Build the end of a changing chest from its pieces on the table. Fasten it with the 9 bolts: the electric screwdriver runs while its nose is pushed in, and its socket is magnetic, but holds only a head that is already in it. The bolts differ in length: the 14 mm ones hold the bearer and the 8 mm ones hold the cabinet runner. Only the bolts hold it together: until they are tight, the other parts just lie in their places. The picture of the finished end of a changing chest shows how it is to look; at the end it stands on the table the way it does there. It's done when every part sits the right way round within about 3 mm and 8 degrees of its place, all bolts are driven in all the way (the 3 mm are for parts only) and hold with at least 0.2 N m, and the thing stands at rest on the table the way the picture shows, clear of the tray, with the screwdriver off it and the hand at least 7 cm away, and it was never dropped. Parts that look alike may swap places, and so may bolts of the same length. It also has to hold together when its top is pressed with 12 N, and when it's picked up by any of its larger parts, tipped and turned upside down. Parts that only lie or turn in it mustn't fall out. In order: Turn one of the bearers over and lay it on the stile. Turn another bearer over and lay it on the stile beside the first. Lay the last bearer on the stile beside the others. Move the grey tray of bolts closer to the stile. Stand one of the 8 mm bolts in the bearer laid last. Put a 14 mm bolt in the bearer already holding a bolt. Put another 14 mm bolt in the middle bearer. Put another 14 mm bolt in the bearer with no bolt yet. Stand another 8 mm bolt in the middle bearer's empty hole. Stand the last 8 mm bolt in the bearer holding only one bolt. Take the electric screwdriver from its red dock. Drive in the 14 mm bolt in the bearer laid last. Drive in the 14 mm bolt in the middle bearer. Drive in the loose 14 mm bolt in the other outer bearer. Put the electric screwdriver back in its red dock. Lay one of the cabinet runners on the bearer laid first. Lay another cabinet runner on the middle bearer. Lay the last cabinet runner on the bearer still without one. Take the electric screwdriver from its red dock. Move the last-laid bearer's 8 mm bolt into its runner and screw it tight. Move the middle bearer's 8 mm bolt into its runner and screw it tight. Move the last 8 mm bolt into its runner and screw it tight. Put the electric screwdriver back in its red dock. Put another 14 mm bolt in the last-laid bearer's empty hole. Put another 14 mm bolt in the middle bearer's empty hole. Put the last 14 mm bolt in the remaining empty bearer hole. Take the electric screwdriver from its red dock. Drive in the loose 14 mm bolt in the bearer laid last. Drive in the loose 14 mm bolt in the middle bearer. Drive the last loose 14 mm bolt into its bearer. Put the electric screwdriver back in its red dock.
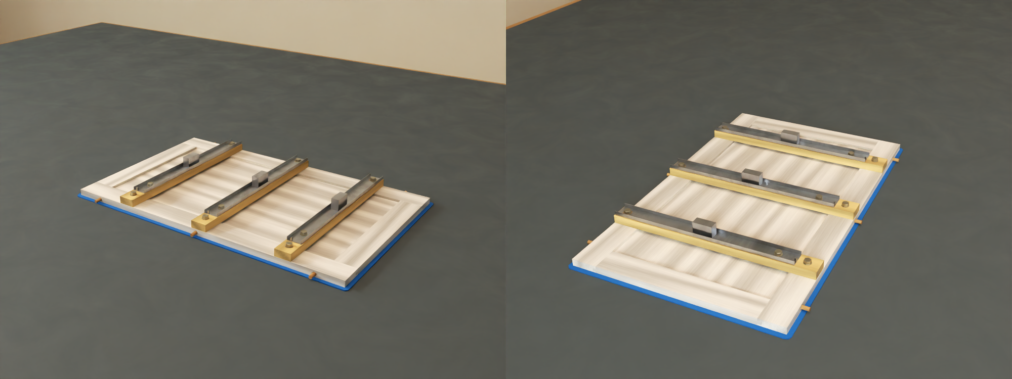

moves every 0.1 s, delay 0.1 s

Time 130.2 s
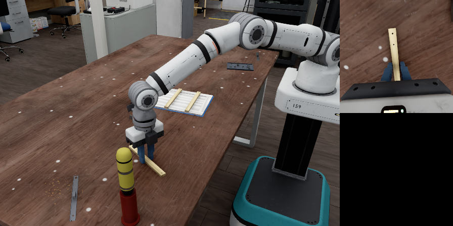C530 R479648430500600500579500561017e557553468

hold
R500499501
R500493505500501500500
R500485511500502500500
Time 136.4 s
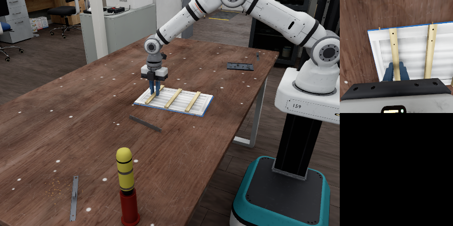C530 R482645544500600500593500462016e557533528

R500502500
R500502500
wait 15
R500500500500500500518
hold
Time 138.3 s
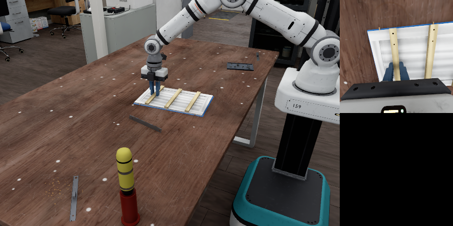C530 R482646544500600500593500463016e557534528

hold
hold
hold
R500499500
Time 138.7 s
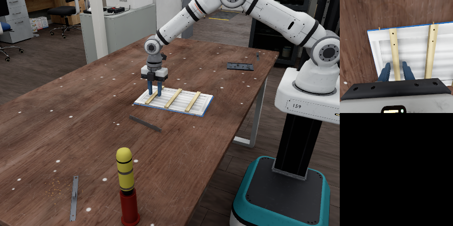C530 R482646544500600500593500463034e557534528

R500498500
R500490500
R500480500
R500469501
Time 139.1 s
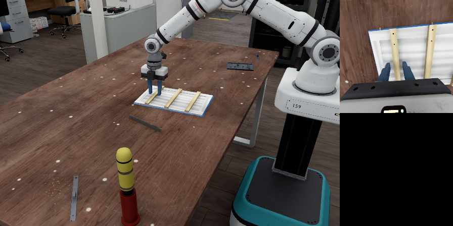C530 R482644544500600500593500463034e558533528

R501465501
R501470501
R500480500
R500490500
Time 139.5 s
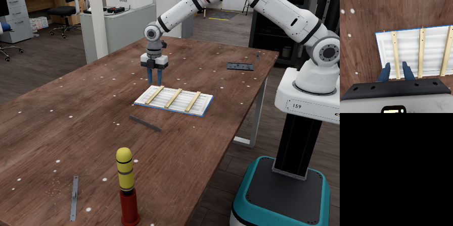C530 R483631545500600500593500463034e561526528

R499496500
hold
hold
hold
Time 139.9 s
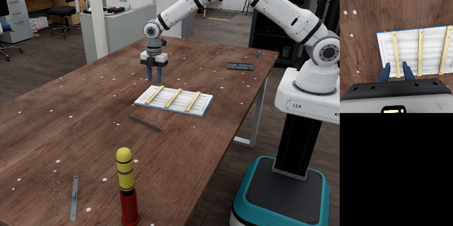C530 R482629545500600500593500463034e562525527

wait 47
R503498502500499500500
R509493506500496500500
R519489514500491500504
R530488523500485500500
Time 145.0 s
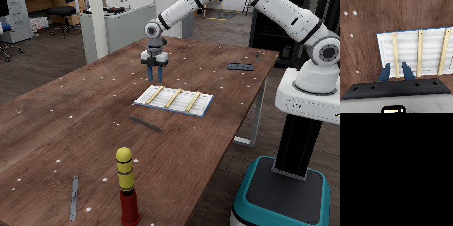C530 R484628546500600500594500465034e563524528

R539490531500481500508
R544493534500479500500
R545496535500479499509
R545497534500479499500
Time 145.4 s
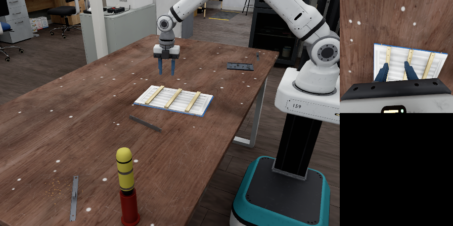C530 R498624557500600500599500489044e572514533

R544498534499479499511
R545498534499479499500
R544499535500480500513
R544499535500480500500
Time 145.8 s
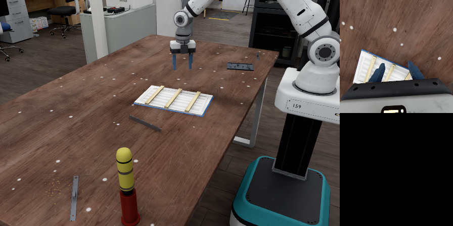C530 R516623571500600500598500518064e582507540

R544499535500481499513
R543500535500481499500
R543500534500481500512
R543501534500481500500
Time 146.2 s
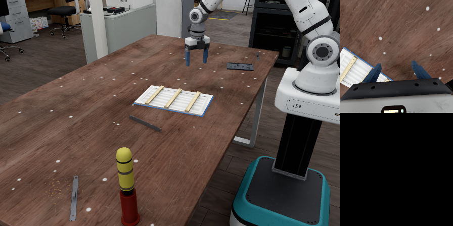C530 R534623585500600500590500544086e592502546

R544502535500482500509
R545504535500482499500
R546504534500483499505
R545503534500483500500
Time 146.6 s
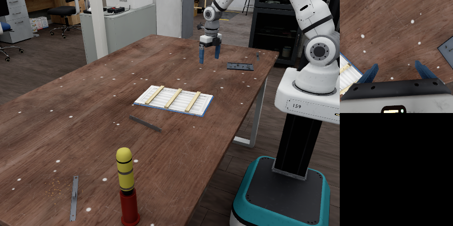C530 R552624599500600500575500566104e600501553

R545503534500482500500
R546503535501482500500
R545504535501482499500
R544505534500483499500
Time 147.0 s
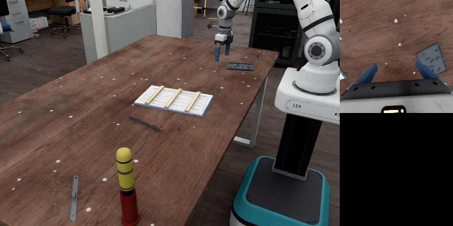C530 R571626613500600500556500583109e609501560

R543507533500483500500
R544510532500483500500
R541512530500483500500
R534515526500485499500
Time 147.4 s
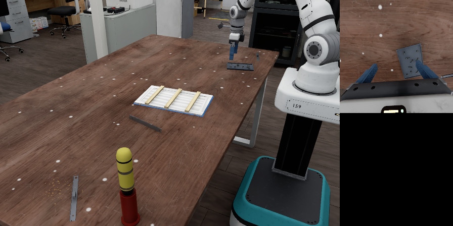C530 R589628627500600500535500594109e617503569

R525516520501489500500
R516515513501493500500
R508510507501496500500
R503505503
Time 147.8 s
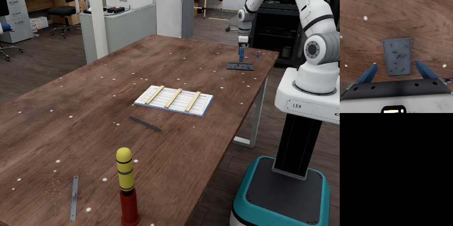C530 R600635636500600500518500598109e621508576

hold
hold
hold
hold
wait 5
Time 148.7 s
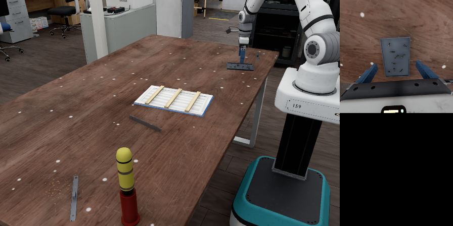C530 R601636636500600501517499599109e622509577

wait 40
R500503500
R500509500500501500500
R499515500500502500500
R499520500500502500500
R500520500
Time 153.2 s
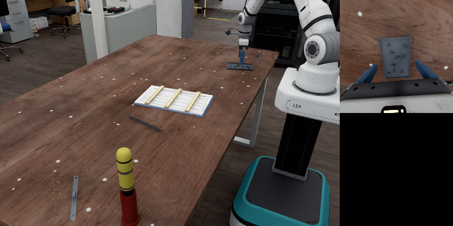C530 R601639636500600501518499598109e621510579

R500516501500501500500
R501511501
R500508500
R500506499
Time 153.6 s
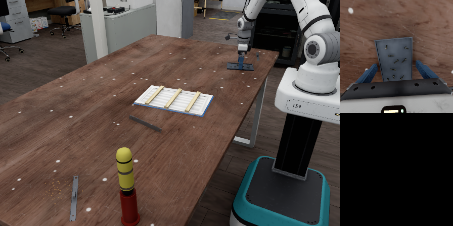C530 R601646637500600501520499598109e620515582

hold
hold
hold
hold
hold
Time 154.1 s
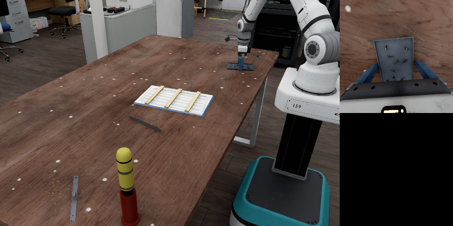C530 R601647637500600501520499598109e620515583

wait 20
R500500500500500500460
R500500500500500500460
R500500500500500500460
hold
R500500500500500500460
R500499501500500500490
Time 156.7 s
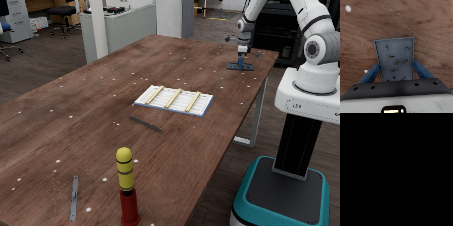C530 R601648636500600500520500598096e620515583

R499498500500500500490
R493493496500501500490
R485487491500503500500
R474483484501506500500
R467481479501507500500
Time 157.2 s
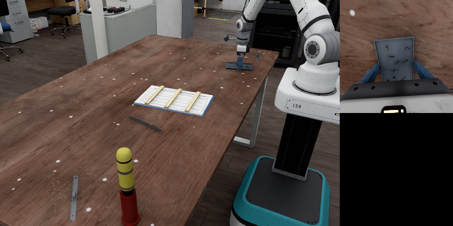C530 R598646635500600500522500598096e618514581

R462485475500508500500
R461490473500508500500
R462494473500508500500
R462494474500508500500
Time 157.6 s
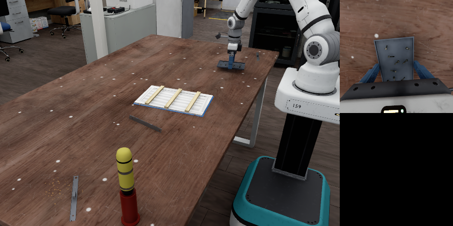C530 R584641625500600501532499595096e611510574

R463495475500508500500
R463496477500508500500
R463497476500508500500
R462496475500508500500
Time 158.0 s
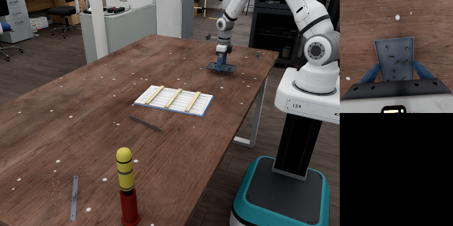C530 R568640615501600501543499590096e603509568

R462497473500508500500
R462499474500508500500
R463502474500508501500
R464503474500508501500
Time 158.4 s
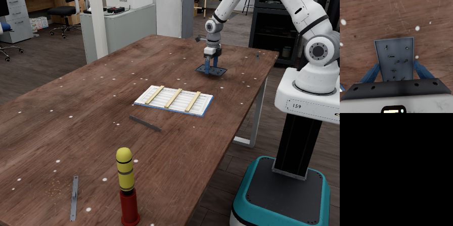C530 R553641604501600500554499584096e594510562

R466504475500507500500
R468504478500507500500
R474506483500506500500
R481505487500504501500
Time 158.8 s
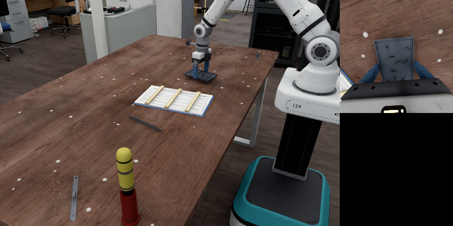C530 R539643594501600500563499578096e585514557

R490506493500502500500
R495504497
hold
R500498500
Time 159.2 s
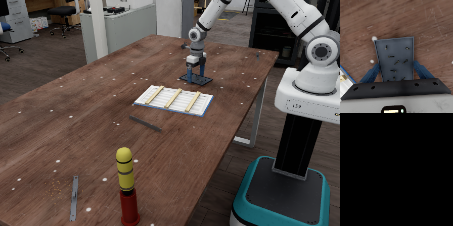C530 R533647591501600500566499575096e581517556

hold
hold
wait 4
R500500500500500500514
hold
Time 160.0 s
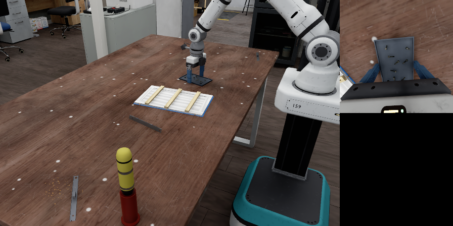C530 R533647591501600500566499575096e581517556

hold
hold
hold
hold
R500496499
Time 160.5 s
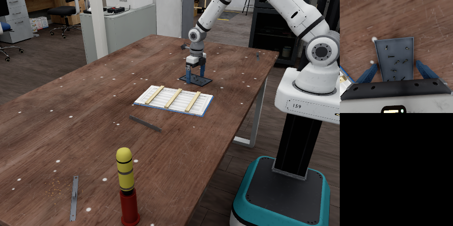C530 R533647591501600500566499575110e581517556

R500489499
R500481499
R501476499
R501476500
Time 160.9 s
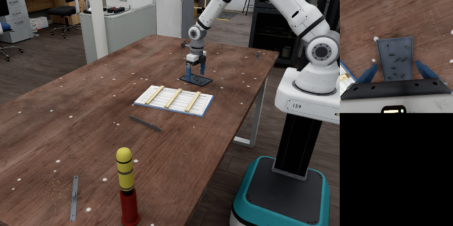C530 R533643591501600500566499575110e583515555

R502481500
R502489500
hold
R500499500
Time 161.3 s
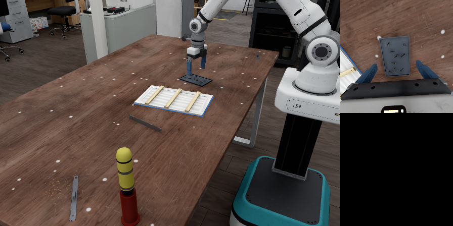C530 R534636591501600500566499575110e586510553

hold
hold
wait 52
R500499501500498499496
R499497504500490495500
